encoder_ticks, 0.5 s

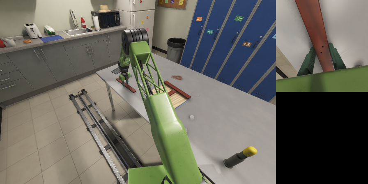R joints -15 56 82 0 43 -23, 971 238 3, 0 0 -100, 61 -79 0, 40. Torso joints 580. Base. Head -5 42. Camera 23 187 748, 74 -7 -67, -9 -100 0
1882,2681,2978,2047,2533,1790,40,580,0,0,2048,1990,2526

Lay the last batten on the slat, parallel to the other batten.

1881,2658,2971,2047,2563,1790,30,580,0,0,2048,1992,2527
